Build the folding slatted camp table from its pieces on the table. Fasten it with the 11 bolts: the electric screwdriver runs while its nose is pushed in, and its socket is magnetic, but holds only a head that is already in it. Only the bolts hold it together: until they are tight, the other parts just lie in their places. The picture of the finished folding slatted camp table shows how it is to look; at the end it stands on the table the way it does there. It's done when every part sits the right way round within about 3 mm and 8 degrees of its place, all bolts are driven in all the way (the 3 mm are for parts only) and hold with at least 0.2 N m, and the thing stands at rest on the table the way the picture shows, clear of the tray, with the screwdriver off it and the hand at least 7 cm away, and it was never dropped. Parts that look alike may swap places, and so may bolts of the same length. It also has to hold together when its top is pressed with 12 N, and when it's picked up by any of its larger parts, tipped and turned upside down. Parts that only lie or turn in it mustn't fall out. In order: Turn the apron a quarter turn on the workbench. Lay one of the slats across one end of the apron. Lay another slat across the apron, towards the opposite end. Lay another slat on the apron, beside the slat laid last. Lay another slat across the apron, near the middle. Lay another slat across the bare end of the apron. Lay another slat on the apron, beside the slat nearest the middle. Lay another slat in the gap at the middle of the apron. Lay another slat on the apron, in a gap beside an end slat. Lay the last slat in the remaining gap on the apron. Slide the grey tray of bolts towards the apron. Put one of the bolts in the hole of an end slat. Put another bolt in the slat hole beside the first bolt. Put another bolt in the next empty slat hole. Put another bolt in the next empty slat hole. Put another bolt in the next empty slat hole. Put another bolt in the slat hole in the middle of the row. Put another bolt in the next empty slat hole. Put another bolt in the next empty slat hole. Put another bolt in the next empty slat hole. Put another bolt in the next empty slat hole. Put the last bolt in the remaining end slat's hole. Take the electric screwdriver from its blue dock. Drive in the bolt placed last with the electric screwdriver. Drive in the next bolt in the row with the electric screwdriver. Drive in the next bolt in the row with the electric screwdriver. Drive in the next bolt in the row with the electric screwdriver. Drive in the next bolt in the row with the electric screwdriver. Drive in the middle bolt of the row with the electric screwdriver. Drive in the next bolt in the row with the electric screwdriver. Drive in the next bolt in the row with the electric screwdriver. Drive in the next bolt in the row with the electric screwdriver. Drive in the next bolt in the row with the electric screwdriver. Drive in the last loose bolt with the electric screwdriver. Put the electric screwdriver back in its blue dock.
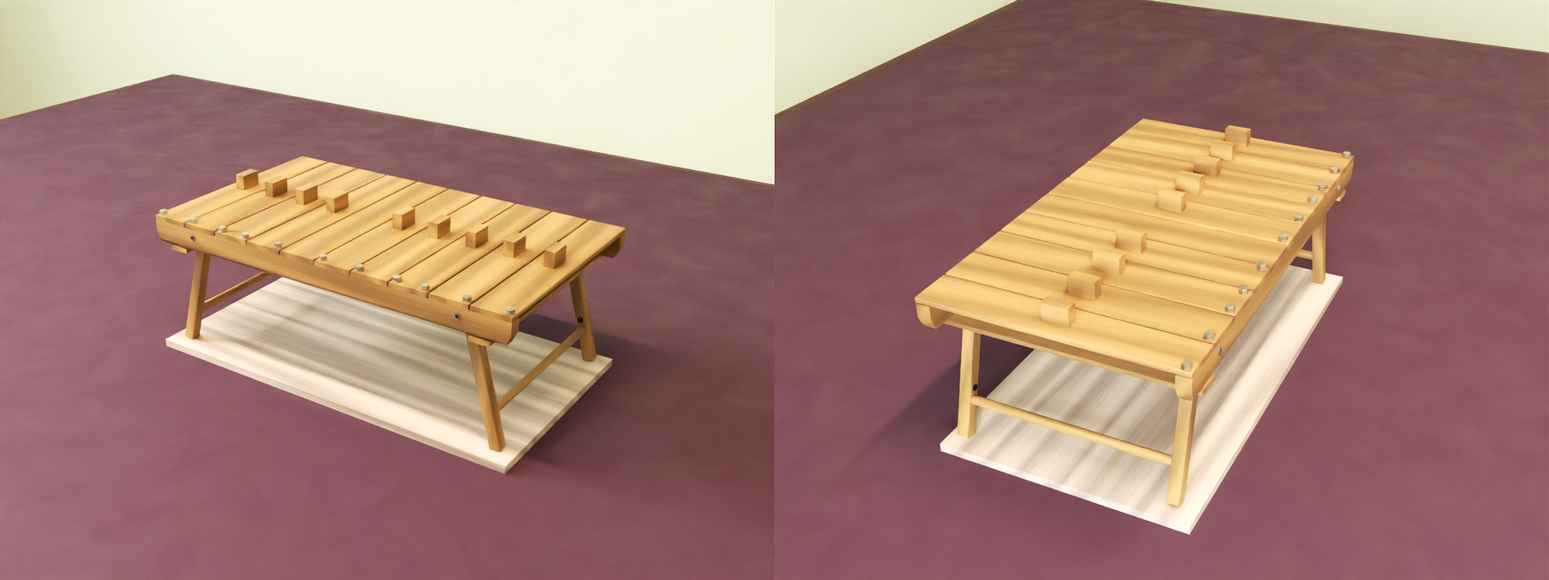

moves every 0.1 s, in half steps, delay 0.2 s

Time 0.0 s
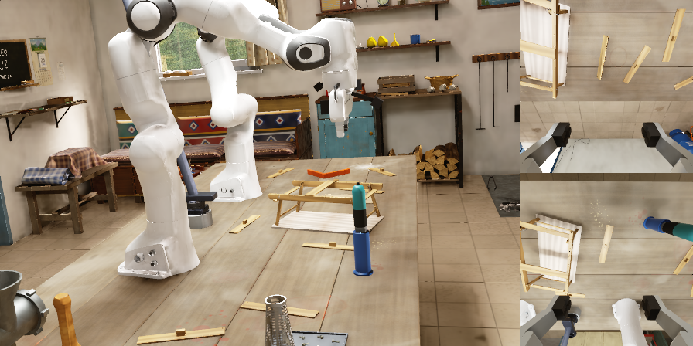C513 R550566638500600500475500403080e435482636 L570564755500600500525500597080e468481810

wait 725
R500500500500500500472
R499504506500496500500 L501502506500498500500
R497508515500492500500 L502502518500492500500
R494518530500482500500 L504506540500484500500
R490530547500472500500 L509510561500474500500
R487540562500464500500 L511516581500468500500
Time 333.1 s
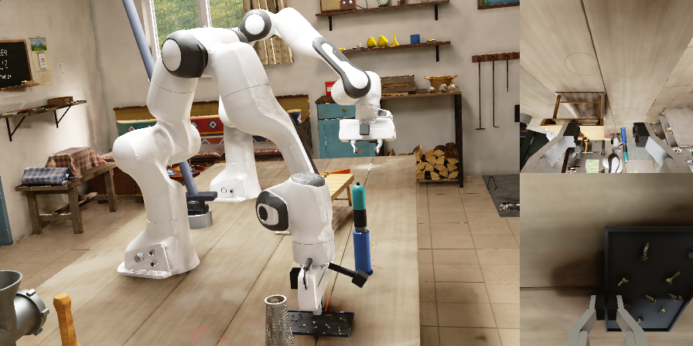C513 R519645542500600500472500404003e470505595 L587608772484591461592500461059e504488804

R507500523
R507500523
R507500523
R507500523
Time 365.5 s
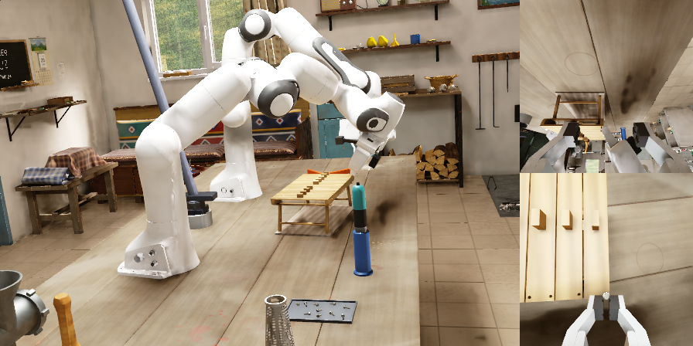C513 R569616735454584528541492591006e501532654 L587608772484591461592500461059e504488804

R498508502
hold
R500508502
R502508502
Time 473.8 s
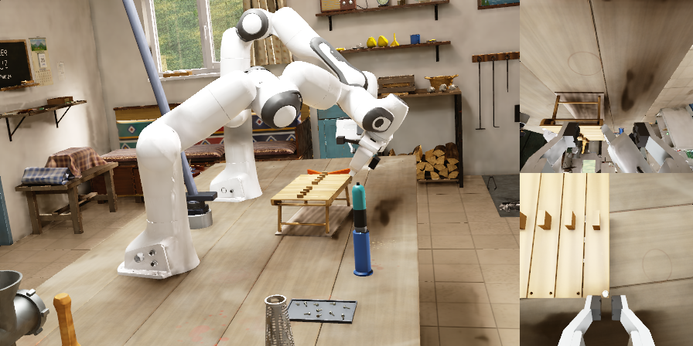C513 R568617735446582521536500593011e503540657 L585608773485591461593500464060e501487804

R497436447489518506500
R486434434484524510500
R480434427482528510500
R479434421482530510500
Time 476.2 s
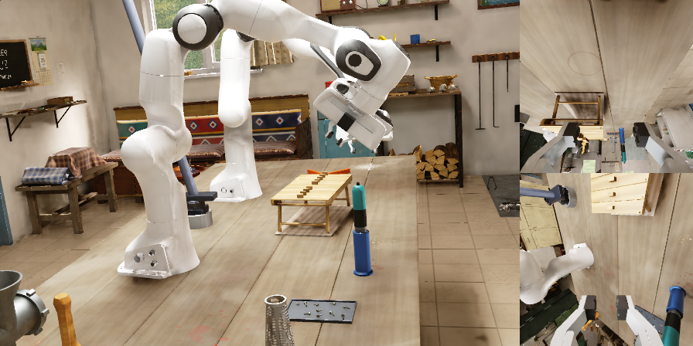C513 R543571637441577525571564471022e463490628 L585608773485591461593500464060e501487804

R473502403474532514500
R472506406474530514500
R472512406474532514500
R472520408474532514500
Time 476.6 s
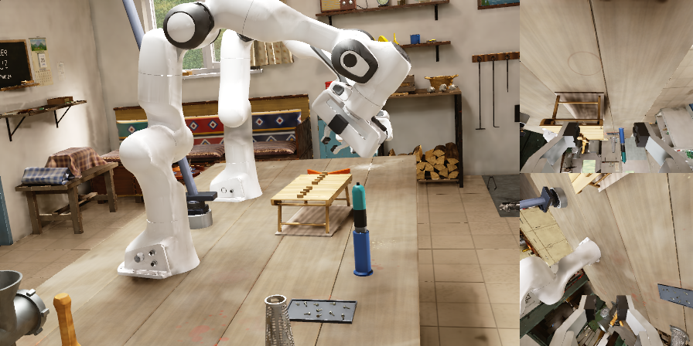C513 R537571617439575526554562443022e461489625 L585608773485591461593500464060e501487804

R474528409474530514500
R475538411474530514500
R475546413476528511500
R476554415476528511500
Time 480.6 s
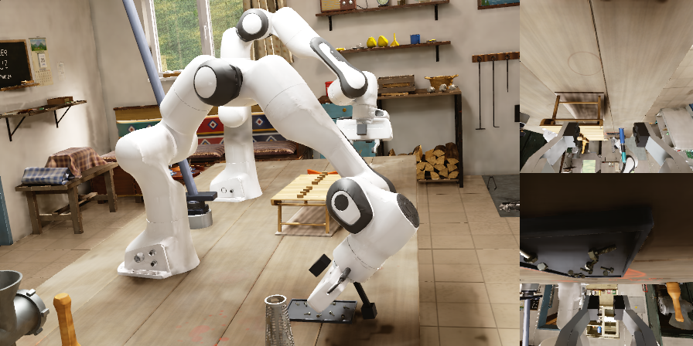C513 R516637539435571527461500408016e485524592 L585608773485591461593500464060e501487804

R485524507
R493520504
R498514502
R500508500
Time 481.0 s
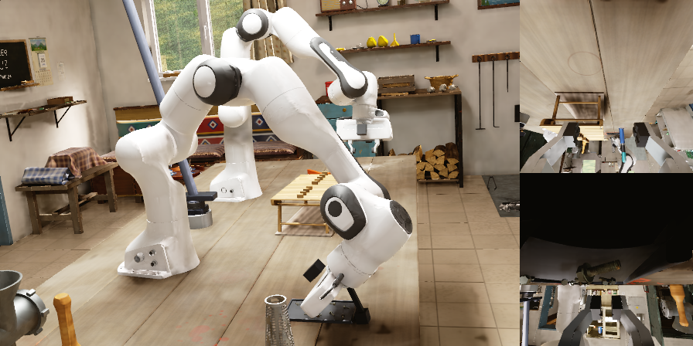C513 R512641541435570528460500408011e485524592 L585608773485591461593500464060e501487804

R500506500
R500506500
R500506500
R500504500
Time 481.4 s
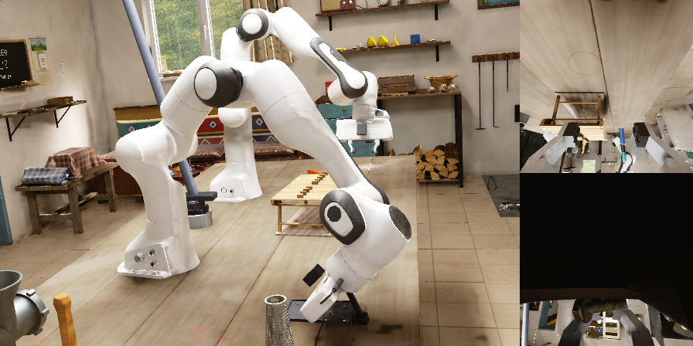C513 R512643541435571528460500408011e486525591 L585608773485591461593500464060e501487804

R500502500
R500502500500500500489
hold
hold
hold
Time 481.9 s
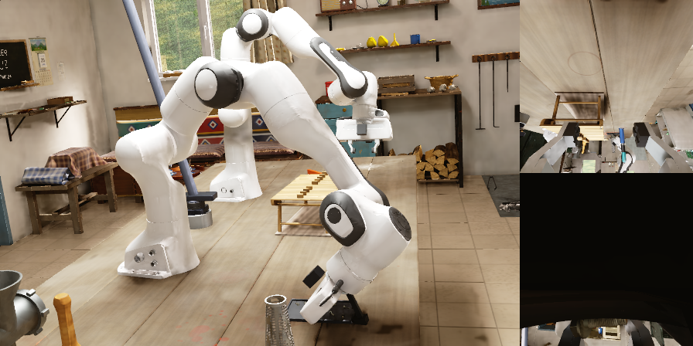C513 R512644541435571528460500408011e486525591 L585608773485591461593500464060e501487804

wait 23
R500494500
R500482502
R503458512503496497500
R505436523507492496500
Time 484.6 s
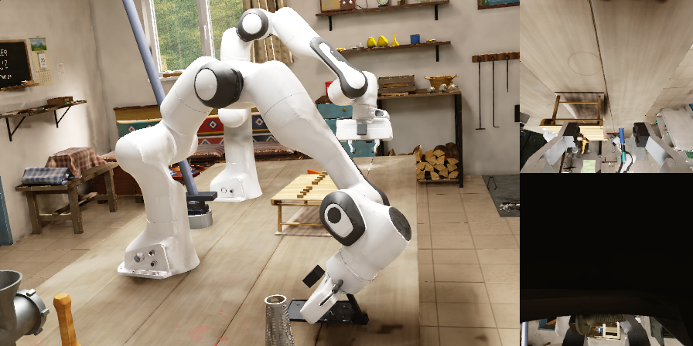C513 R512643541435570528460500408006e486525591 L585608773485591461593500464060e501487804

R512420538511486494500
R517416552515482493500
R519414559517480492500
R519414559519480492500
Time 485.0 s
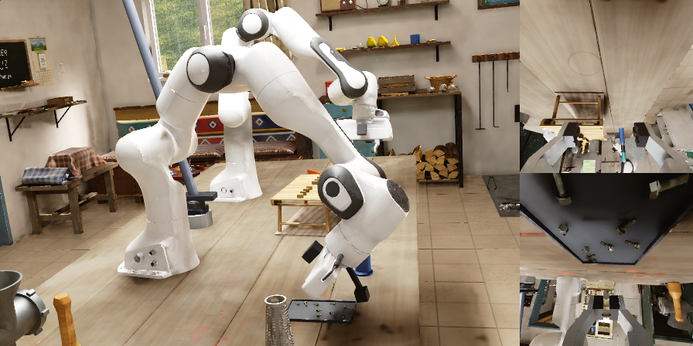C513 R513629547436571527468507406006e482516595 L585608773485591461593500464060e501487804

R517414558519480492500
R519414559519480492500
R519414559519480492500
R519414559519480492500
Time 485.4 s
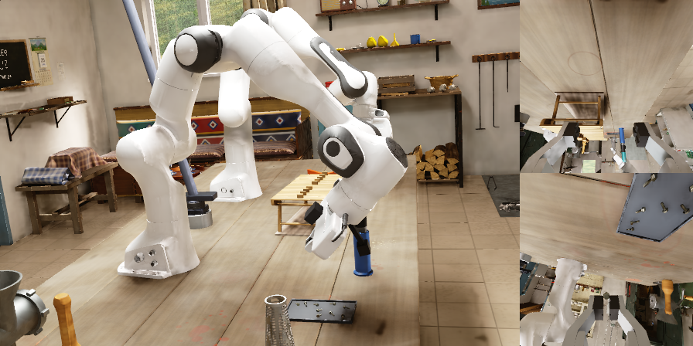C513 R517611559436572527483521404006e475504603 L585608773485591461593500464060e502487804

R519416559519480492500
R520418563518478490500
R521424569520476490500
R524430573522476489500
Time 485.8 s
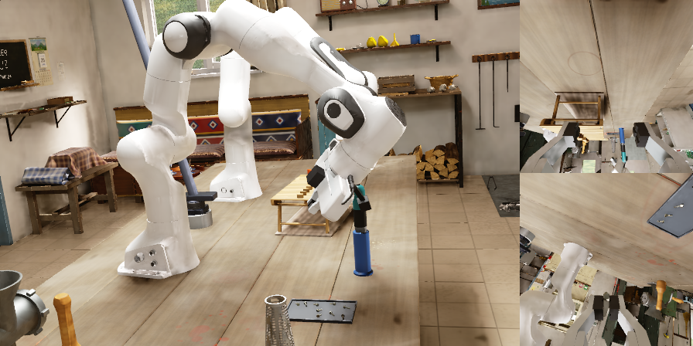C513 R520596570437573527498532405006e467495611 L585608773485591461593500464060e502487804

R525438577523474491500
R525444580524472489500
R528454584524470489500
R529462586526468486500
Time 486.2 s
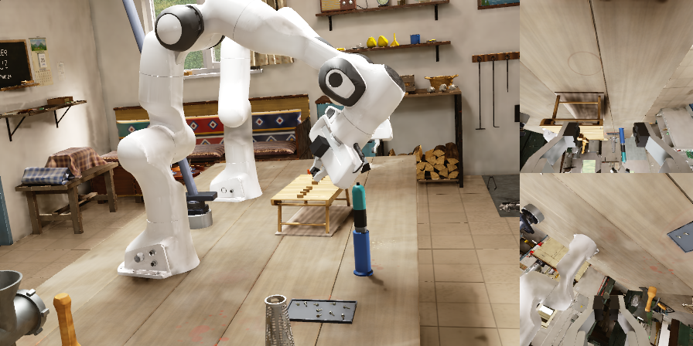C513 R526579588438574526521547414006e461490618 L585608773485591461593500464060e502487804

R527470588526468486500
R528478590526468486500
R528488592526468488500
R528492592526466486500
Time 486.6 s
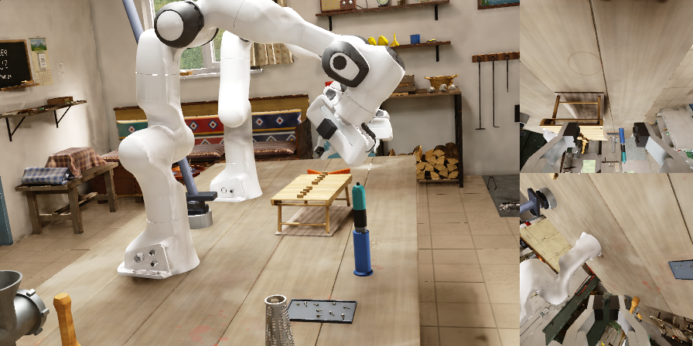C513 R531572606439575525545558432006e458488623 L585608773485591461593500464060e501487804

R528496592526466486500
R530498592526466486500
R530502592526466486500
R528502592526466486500
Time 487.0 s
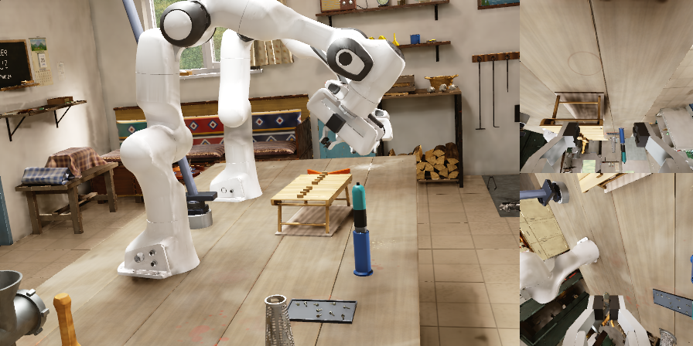C513 R537570625440577524565564458006e459488627 L585608773485591461593500464060e501487804

R528500594526466486500
R528500594526466486500
R528502594526466486500
R528504594526466486500
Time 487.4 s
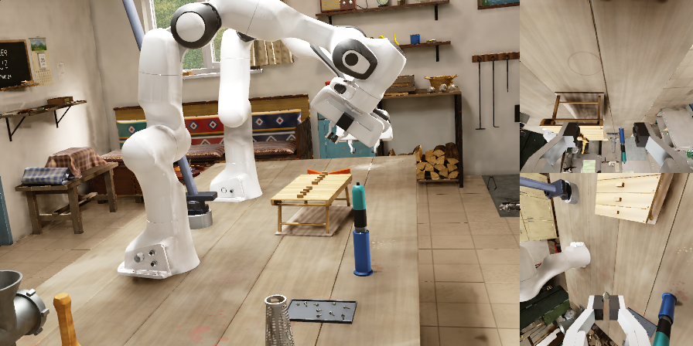C513 R543570645442578523578562489006e462489630 L585608773485591461593500464060e501487804

R528510594524466489500
R528514592524466489500
R528522592524466487500
R528526590524466487500
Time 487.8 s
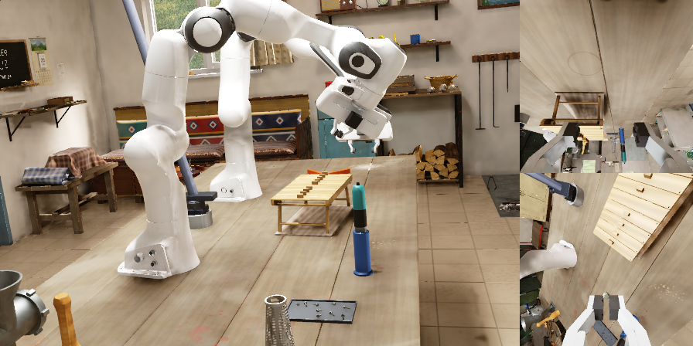C513 R549572665443579523582554521006e468492633 L585608773485591461593500464060e501487804

R527532588524466487500
R529538586524468487500
R526544584522468487500
R524550583520468490500
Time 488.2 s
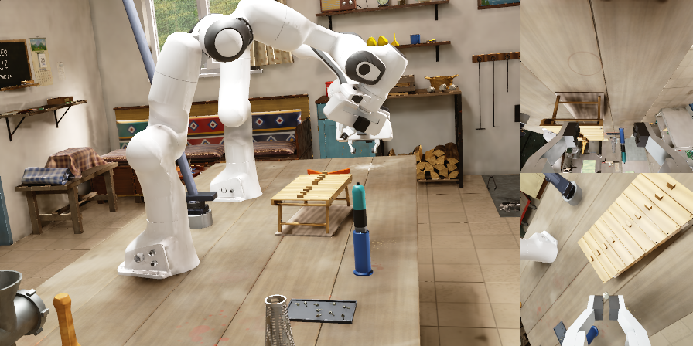C513 R555577684444580522577540550006e476497635 L585608773485591461593500464060e501487804

R524556581520470490500
R523560579520470490500
R523564577520470488500
R522566575518470488500
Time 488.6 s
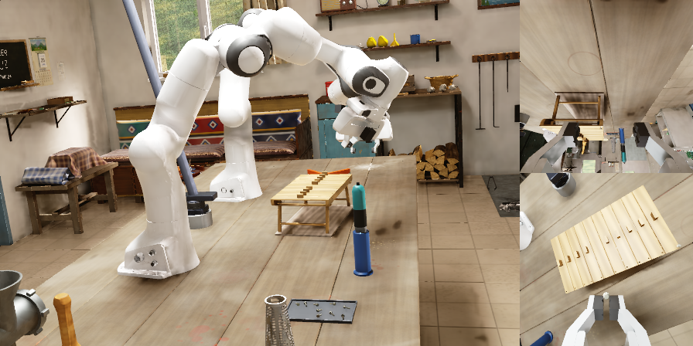C513 R560588701445581521565525572006e486506639 L585608773485591461593500464060e501487804

R522566575518472490500
R522564575518472490500
R516562566516474490500
R505560554512480491500
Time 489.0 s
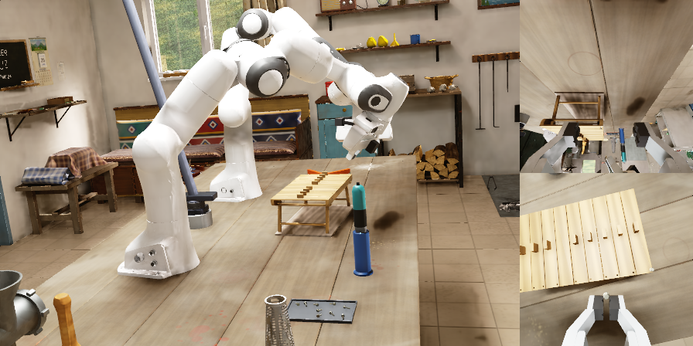C513 R565601717446582521548509587006e496518645 L585608773485591461593500464060e501487804

R495548536507488494500
R490534521
R493518506
hold
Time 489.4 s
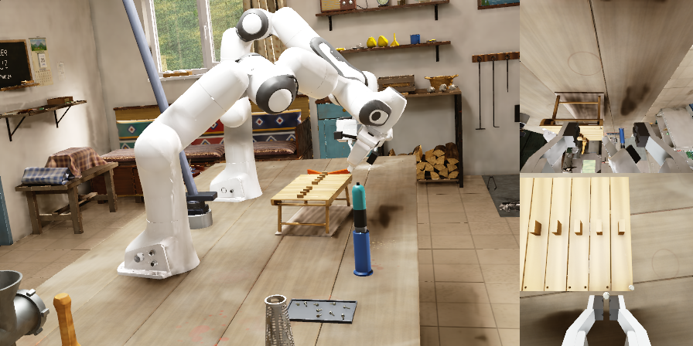C513 R566612728447582520536500593006e500529651 L585608773485591461593500464060e501487804

hold
hold
R500500500
hold
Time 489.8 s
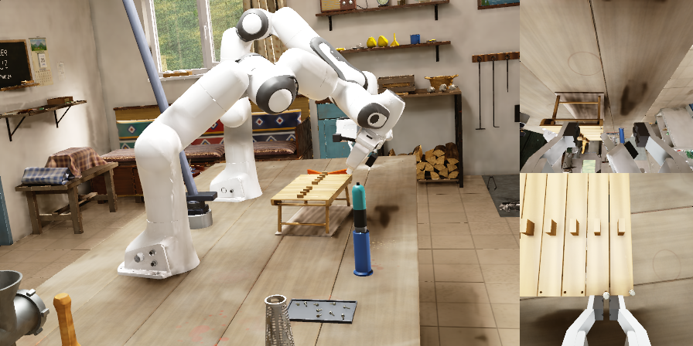C513 R565614728448583520537500593006e501529651 L585608773485591461593500464060e501487804

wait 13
R500502500
R500504500498498502500
R502504500497498505500
R502506500
R502506500
R500508500
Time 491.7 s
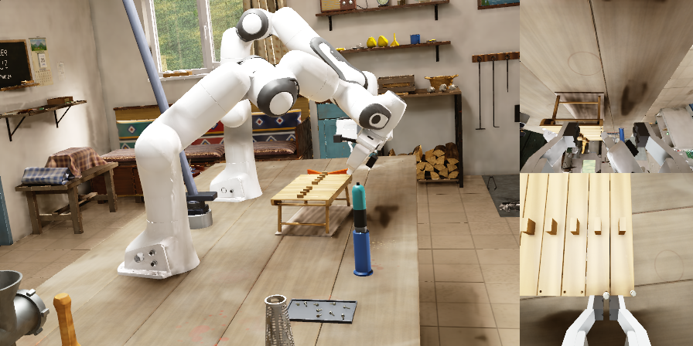C513 R565614728446582519536502593006e501531652 L585608773485591461593500464060e501487804

R500506500
R500506500
R500506500
R500506500
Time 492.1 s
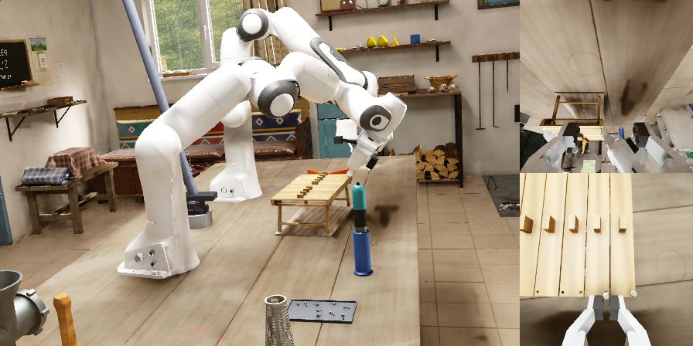C513 R565616728446582519536502593006e502532653 L585608773485591461593500464060e501487804

R500504500
hold
R500502500
hold
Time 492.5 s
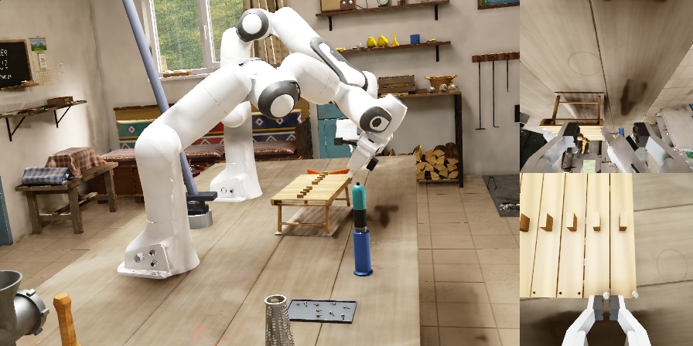C513 R565617728446582519536502593006e502533653 L585608773485591461593500464060e501487804

hold
hold
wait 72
R500500500500500500514
R500500500500500500505
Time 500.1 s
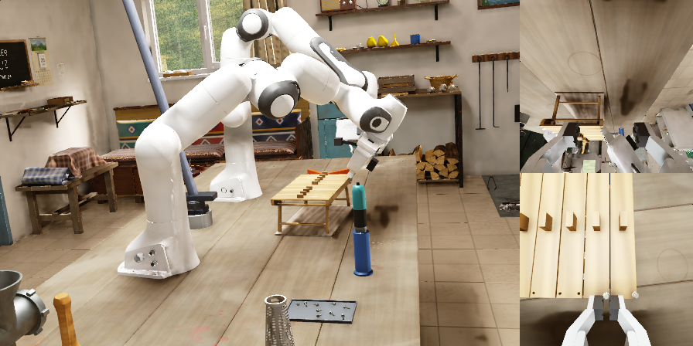C513 R565617728446582519536502593006e502533653 L585608773485591461593500464060e501487804

hold
hold
hold
hold
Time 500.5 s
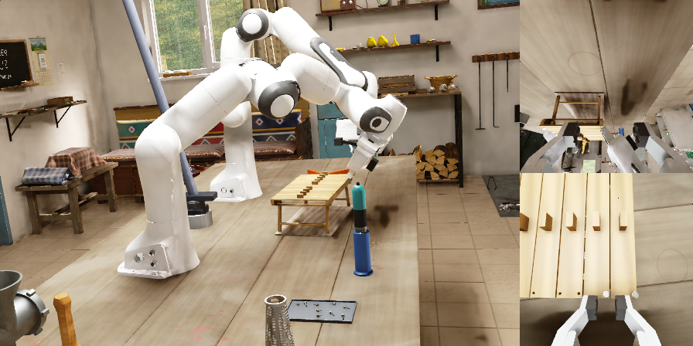C513 R565617728446582519536502593013e502533653 L585608773485591461593500464060e501487804

hold
R503490497
R509478492500500500511
R511462475497500497500
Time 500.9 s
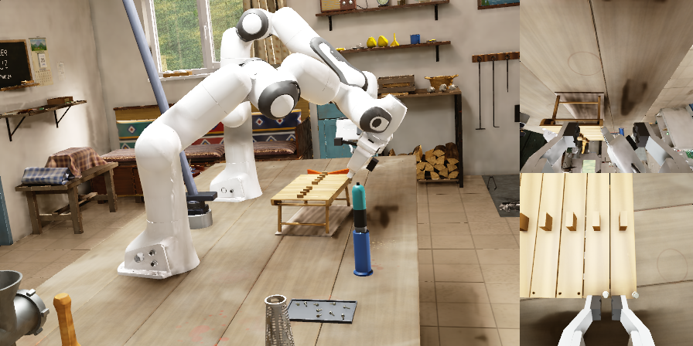C513 R565617728446582519536502593011e502533653 L585608773485591461593500464060e501487804

R505452456493502495500
R494444434488504492500
R485444419486506491500
R481444410483506489500
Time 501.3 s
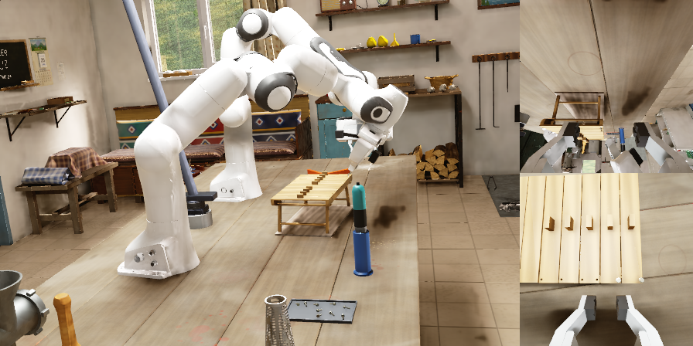C513 R567609721448584517537505593022e500528650 L585608773485591461593500464060e501487804

R480446408481506490500
R481446410481506488500
R482446408483506487500
R484452405483508487500
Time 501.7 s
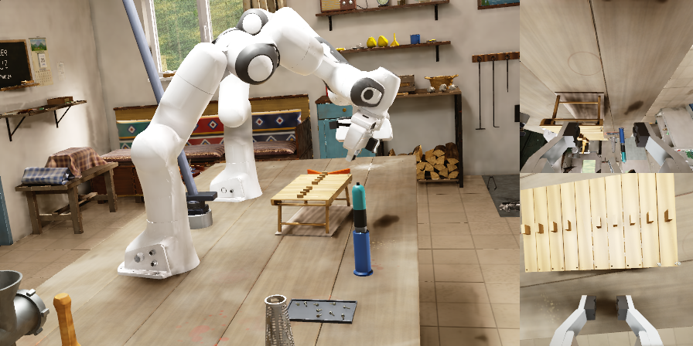C513 R563597703456589508542513590022e490510643 L585608773485591461593500464060e502487804

R487458403483508487500
R489466400481508488500
R494470397481508486500
R500480398481508486500
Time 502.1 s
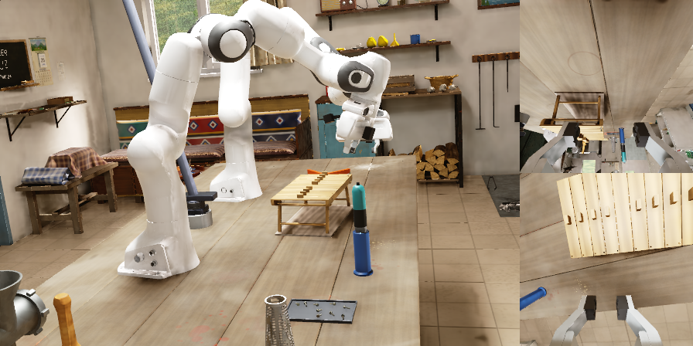C513 R559588683465594499549519585022e476497638 L585608773485591461593500464060e502487804

R504486403483506485500
R504494421487506488500
R502496444490504492500
R503498456490504494500
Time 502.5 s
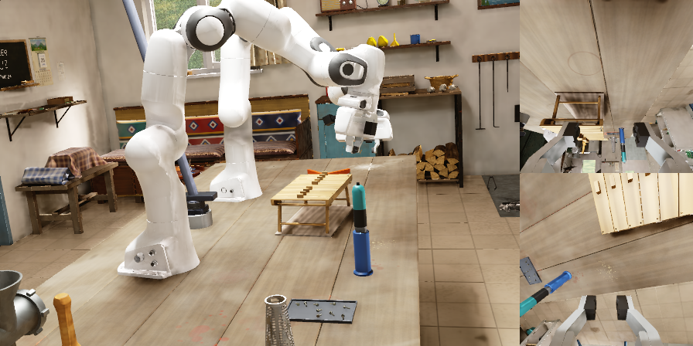C513 R559584662475596489556524580022e466491636 L585608773485591461593500464060e502487804

R505500456492504491500
R505502438490504490500
R504500415487506486500
R499500400484508483500
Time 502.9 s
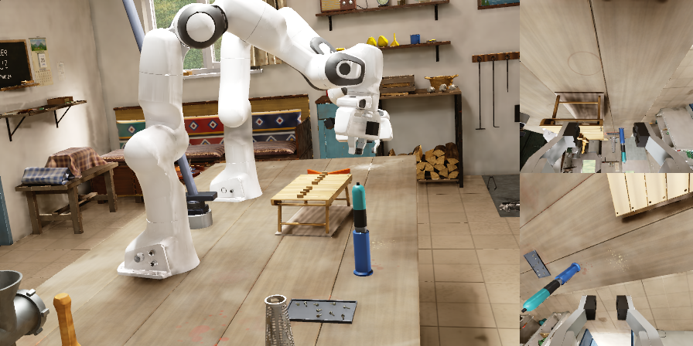C513 R560584652480597484559525576022e462489635 L585608773485591461593500464060e501487804

R492498395484510481500
R484500395484510483500
R475500395484508483500
R468500398484508481500
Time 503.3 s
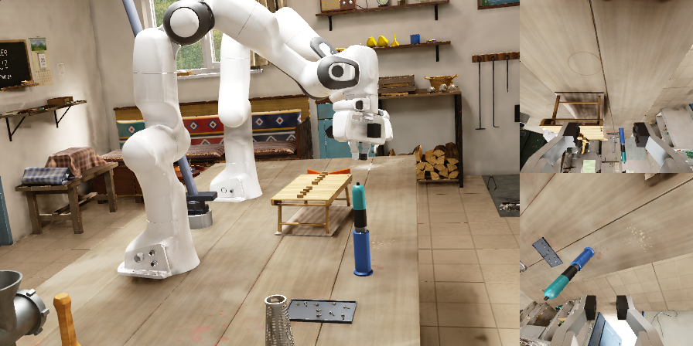C513 R560584634488596476566526571022e456486634 L585608773485591461593500464060e501487804

R464498397484508481500
R460500400484508481500
R458500401486508483500
R459500403486508483500
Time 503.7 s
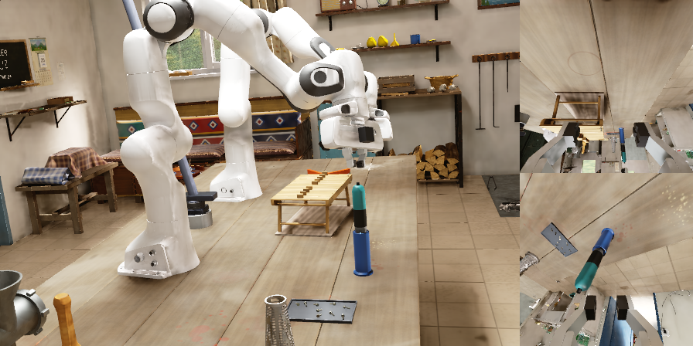C513 R554584612499594466574524563022e447484634 L585608773485591461593500464060e502487804

R458498401486508481500
R459500403486506481500
R461500402488506482500
R461500402488508482500
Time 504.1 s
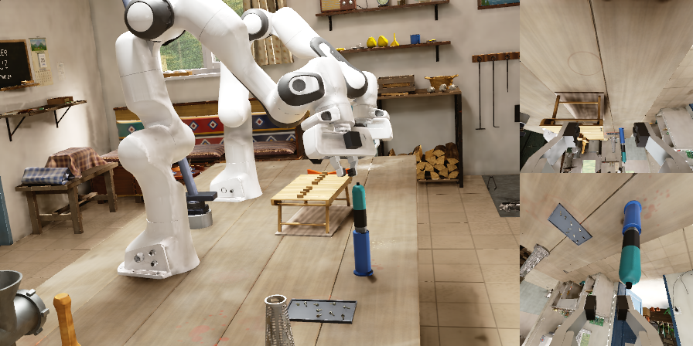C513 R544584588510589455581519556022e439482634 L585608773485591461593500464060e501487804

R458500401488508480500
R458500401488506480500
R458500401488506480500
R458502401488506480500
